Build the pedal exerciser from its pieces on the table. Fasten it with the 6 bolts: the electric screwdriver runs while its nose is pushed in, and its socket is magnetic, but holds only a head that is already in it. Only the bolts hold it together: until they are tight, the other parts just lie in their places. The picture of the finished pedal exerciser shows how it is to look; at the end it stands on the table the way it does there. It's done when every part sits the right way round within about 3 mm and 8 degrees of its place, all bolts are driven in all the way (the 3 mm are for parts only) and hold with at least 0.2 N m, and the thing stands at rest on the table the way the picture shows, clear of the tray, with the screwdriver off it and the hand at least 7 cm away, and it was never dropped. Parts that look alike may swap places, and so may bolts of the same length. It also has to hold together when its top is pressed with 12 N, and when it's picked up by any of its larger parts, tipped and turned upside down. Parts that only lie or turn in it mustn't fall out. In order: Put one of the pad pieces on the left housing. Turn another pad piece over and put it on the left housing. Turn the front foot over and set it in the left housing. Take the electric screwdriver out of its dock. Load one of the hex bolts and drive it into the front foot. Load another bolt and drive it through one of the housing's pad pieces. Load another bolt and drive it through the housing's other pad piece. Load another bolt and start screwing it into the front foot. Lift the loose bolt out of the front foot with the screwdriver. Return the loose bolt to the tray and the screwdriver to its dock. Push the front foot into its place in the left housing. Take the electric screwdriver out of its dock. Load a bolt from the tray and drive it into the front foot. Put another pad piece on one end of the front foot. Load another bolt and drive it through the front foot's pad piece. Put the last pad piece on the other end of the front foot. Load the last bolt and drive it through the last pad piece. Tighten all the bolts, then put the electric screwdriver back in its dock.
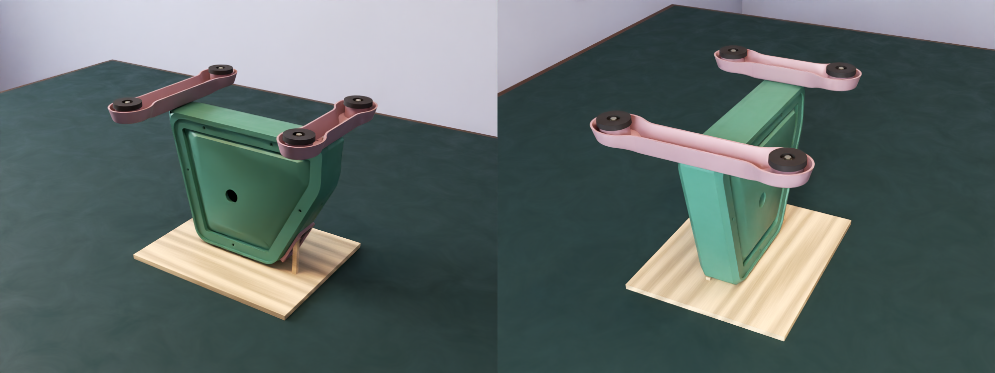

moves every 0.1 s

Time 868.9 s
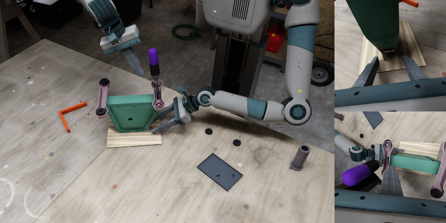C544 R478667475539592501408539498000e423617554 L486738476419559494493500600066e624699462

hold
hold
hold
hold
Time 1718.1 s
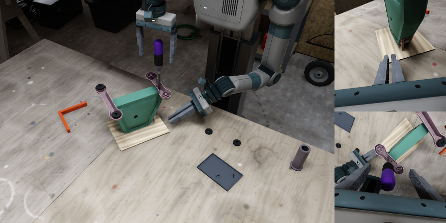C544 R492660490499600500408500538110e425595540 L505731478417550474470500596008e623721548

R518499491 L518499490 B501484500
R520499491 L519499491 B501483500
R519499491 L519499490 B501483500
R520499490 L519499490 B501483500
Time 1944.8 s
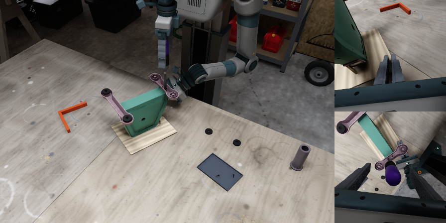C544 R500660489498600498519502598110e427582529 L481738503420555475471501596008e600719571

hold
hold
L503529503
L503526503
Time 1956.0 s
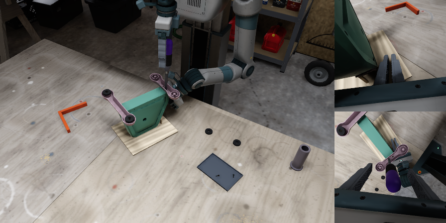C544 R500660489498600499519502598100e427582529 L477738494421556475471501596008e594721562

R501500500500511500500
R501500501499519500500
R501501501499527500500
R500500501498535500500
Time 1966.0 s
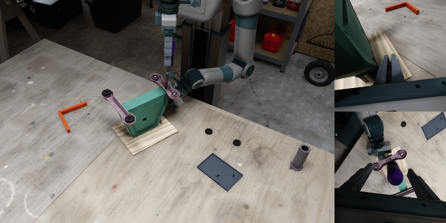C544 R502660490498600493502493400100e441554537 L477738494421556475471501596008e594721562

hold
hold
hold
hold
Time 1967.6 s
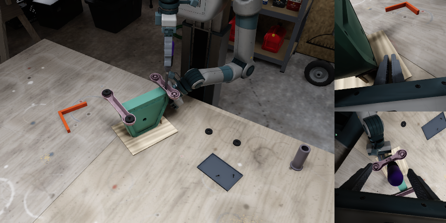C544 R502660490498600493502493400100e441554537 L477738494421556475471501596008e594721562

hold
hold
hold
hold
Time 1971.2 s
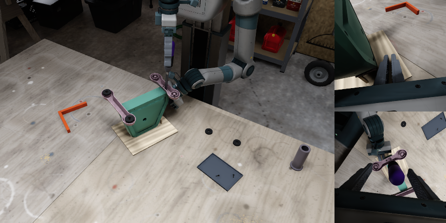C544 R502660490498600493502493400100e441554537 L477738494421556475471501596008e594721562

hold
hold
hold
hold
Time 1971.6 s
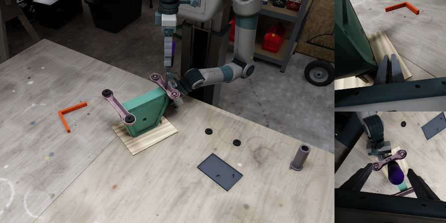C544 R502660490498600493502493400100e441554537 L477738494421556475471501596008e594721562

hold
hold
hold
hold
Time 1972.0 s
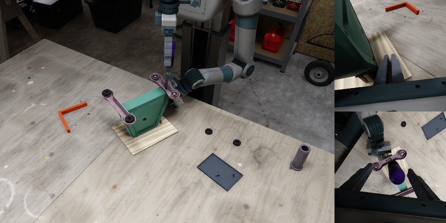C544 R502660490498600493502493400100e441554537 L477738494421556475471501596008e594721562

hold
hold
hold
hold
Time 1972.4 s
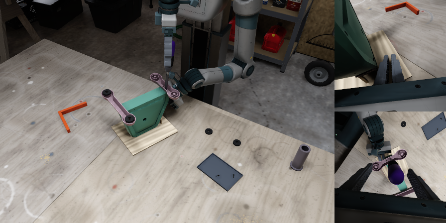C544 R502660490498600493502493400100e441554537 L477738494421556475471501596008e594721562

hold
hold
hold
hold
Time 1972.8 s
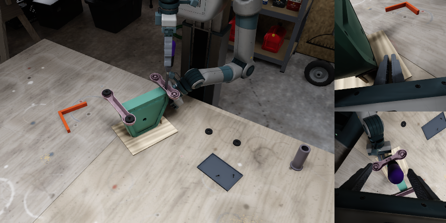C544 R502660490498600493502493400100e441554537 L477738494421556475471501596008e594721562

hold
hold
hold
hold
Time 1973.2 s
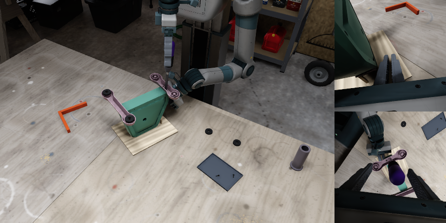C544 R502660490498600493502493400100e441554537 L477738494421556475471501596008e594721562

hold
R499500500500500500462
R500500498501500501500
R501500496502500502500
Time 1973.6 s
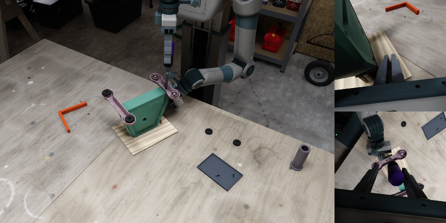C544 R502660490497600493502493400064e441554537 L477738494421556475471501596008e594721562

R503501493504500503500
R504501493504500503500
hold
R501500497
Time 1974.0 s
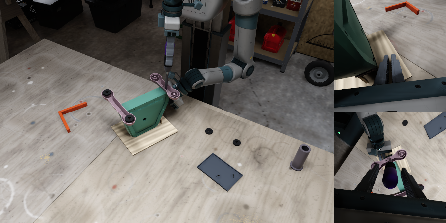C544 R503660488494600497502497400062e445556534 L477738494421556475471500596008e594721562

hold
hold
hold
R499500500500500500460
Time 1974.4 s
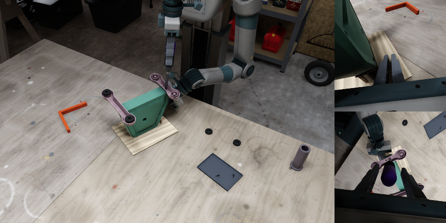C544 R503660488494600497502497400057e445556534 L477738494421556475471501596008e594721562

R499500500500500500460
R499500500500500500460
hold
hold
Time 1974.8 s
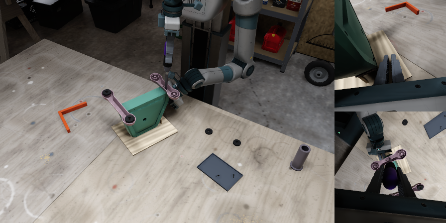C544 R503660488494600497502497400033e445556534 L477738494421556475471501596008e594721562

hold
hold
hold
hold
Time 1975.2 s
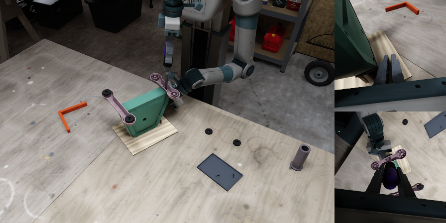C544 R503660488493600497503498400033e446556534 L477738494421556475471500596008e594721562

hold
hold
hold
hold
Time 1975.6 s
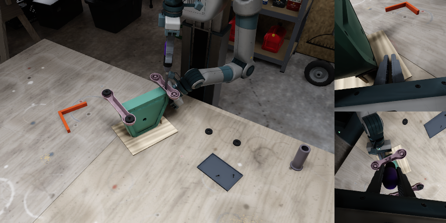C544 R503660488493600497502497400033e446555534 L477738494421556475471501596008e594721562

hold
hold
hold
hold
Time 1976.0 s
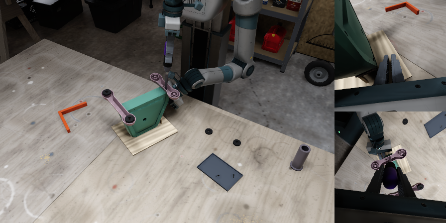C544 R503660488493600497502497400033e446555534 L477738494421556475471501596008e594721562

hold
hold
hold
hold
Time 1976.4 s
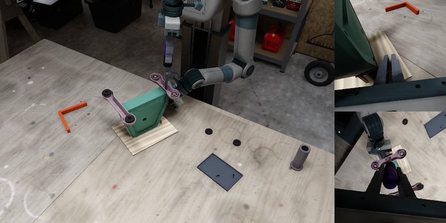C544 R503660488493600497502497400033e446555534 L477738494421556475471501596008e594721562

hold
hold
hold
R500501500500495499500
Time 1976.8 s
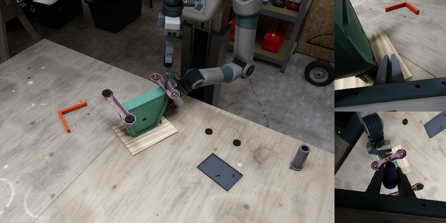C544 R503660488493600497503497400033e446555534 L477738494421556475471501596008e594721562

R500501501500486499500
R500501502500478499500
R499500503499473499500
R498500504499472499500
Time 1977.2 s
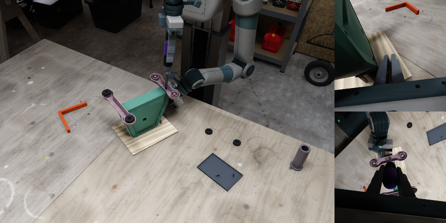C544 R503660489493600495524497403033e444556534 L477738494421556475471501596008e594721562

R498501504499471498500
R498501503499471498500e482507503
R498501503500471498500
R497501503499471498500
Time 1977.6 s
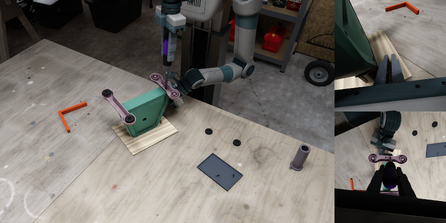C544 R502660490495600492553496415033e440558535 L477738494421556475471501596008e594721562

R497501503499471498500
R497501502500476498500
R498501501
hold
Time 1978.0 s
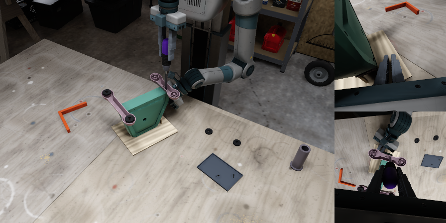C544 R501660490497599490572495430033e435560536 L477738494421556475471501596008e594721562

hold
hold
hold
hold
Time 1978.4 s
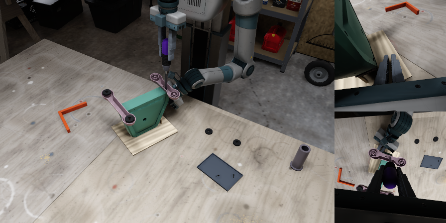C544 R501660490498599490572495431033e434561536 L477738494421556475471501596008e594721562

hold
R500500501
R500500501501500498500
R500501501
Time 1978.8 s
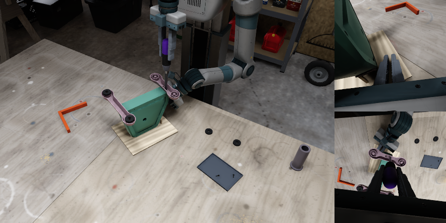C544 R501660490498599490572495431033e435560536 L477738494421556475471500596008e594721562

hold
R499501501501491498500
R497501501501477498500
R495500500501464498500
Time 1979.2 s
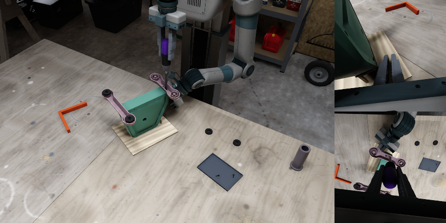C544 R501660490499599489580495441033e433561536 L477738494421556475471500596008e594721562

R494500500501456498500
R494500499501453499500
R494501499501452499500
R495501499501461499500
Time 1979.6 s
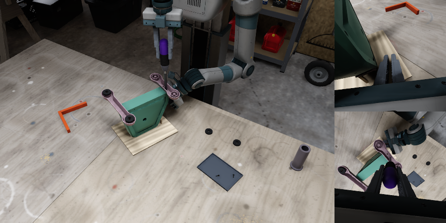C544 R499660490504599490599495487033e426568536 L477738494421556475471500596008e594721562

R496501499502475499500
hold
hold
R499501501501499500500
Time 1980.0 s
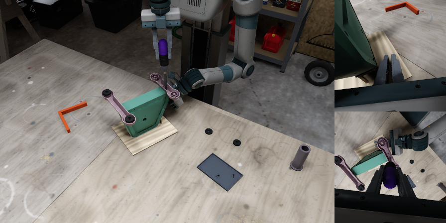C544 R499660490506599491600494502033e423572536 L477738494421556475471500596008e594721562

hold
hold
hold
hold
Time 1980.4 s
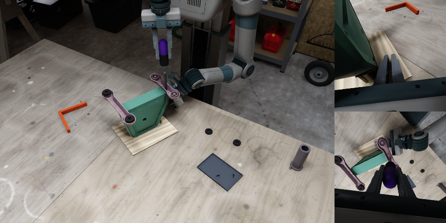C544 R499660490506599491600495503032e423572536 L477738494421556476471500596008e594721562

hold
hold
hold
hold
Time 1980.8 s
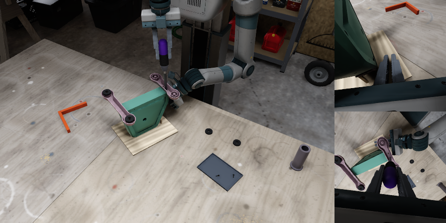C544 R499660490506599491600494503032e423572536 L477738494421556475471500596008e594721562

hold
hold
hold
hold
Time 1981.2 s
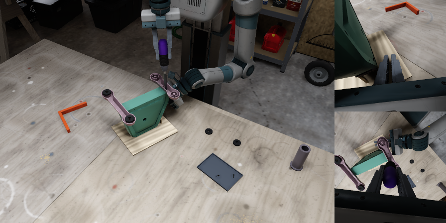C544 R499660490506599491600494503033e423572536 L477738494421556476471500596008e594721562

hold
hold
hold
R498500501502496500500
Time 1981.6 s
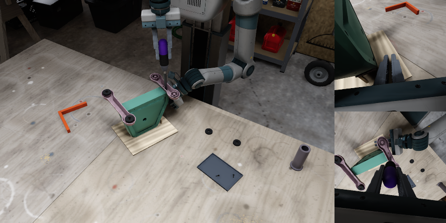C544 R499660490506599491600494502033e423572536 L477738494421556476471500596008e594721562

R497500500502486500500
R496500499502476500500e495511498
R496499498503468500500
R496500497502465500500
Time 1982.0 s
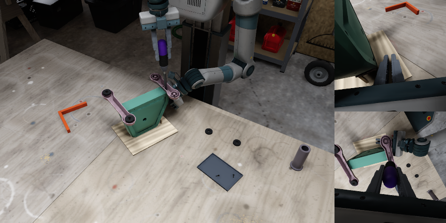C544 R498660489508599493597494522033e421575536 L477738494421556476471500596008e594721562

R497499498501464501500
R497500497502464501500
R497500497501463501500
R497501497502467501500
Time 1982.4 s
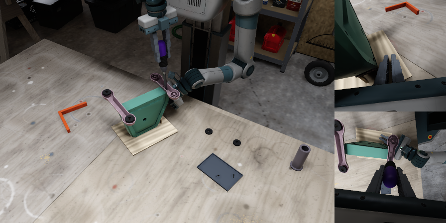C544 R498660488510599497579494561033e420580535 L477738494421556475471500596008e594721562

hold
R498501500501488501500
hold
hold
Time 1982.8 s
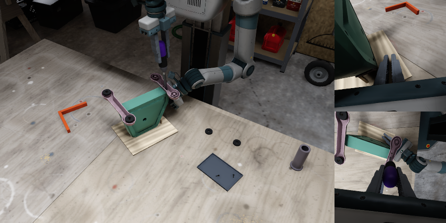C544 R498660487510599499569494572032e420583534 L477738494421556475471501596008e594721562

R498501500501500501500
L502525503
hold
hold
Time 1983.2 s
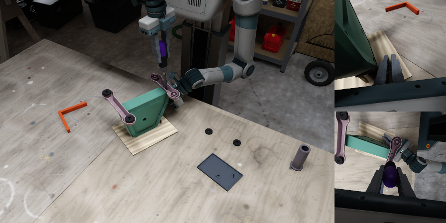C544 R498660488510599498569494572033e420582534 L477738494421556475471501596008e594721562

hold
hold
hold
R498500499501493501500
